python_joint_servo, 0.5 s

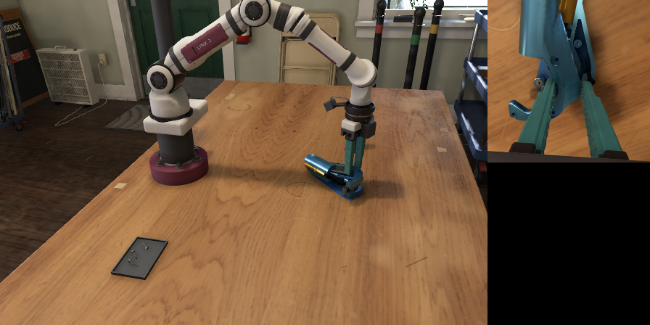R joints -2 52 75 -17 63 17, 494 17 66, 0 0 -100, 53 85 0, 30. Camera 508 -885 581, -29 82 -49, 95 30 -5
arm.servo_j([-0.033, 0.900, 1.314, -0.288, 1.095, 0.295])
arm.gripper.move(0.030)

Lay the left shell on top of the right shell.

arm.servo_j([-0.037, 0.913, 1.316, -0.281, 1.079, 0.320])
arm.gripper.move(0.020)
